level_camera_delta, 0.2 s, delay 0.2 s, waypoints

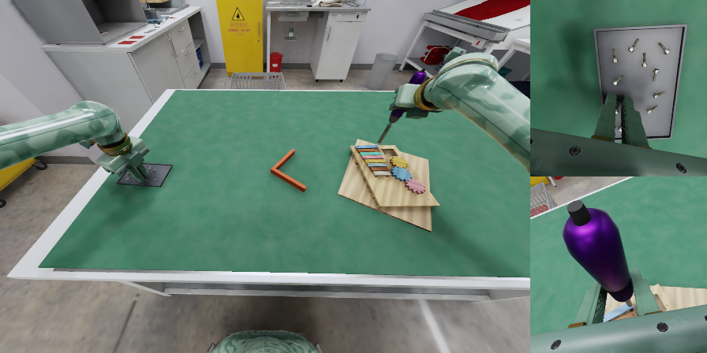R 404 268 499, 20 63 75, 97 -1 -25, 31. L -396 435 368, -3 100 2, 35 0 94, 9. Base. Head 0 50. Camera 455, 0 76 65, 100 0 0

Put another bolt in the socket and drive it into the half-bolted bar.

R499501500500500501470 L500506500500500500501 B500501500
